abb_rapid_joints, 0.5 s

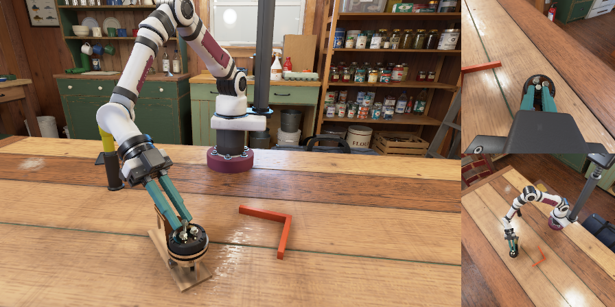R joints 26 47 97 51 64 -150, 484 -34 105, 42 63 -65, 83 -56 -2, 13. Camera 861 99 395, -92 -10 -38, -12 99 1
MoveAbsJ [26.1,46.8,97.4,50.9,63.6,-149.9], vmax, fine, tool0;
g_MoveTo 13.5;

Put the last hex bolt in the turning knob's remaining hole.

MoveAbsJ [26.1,46.9,97.4,51.0,63.4,-150.0], vmax, fine, tool0;
g_MoveTo 28.5;
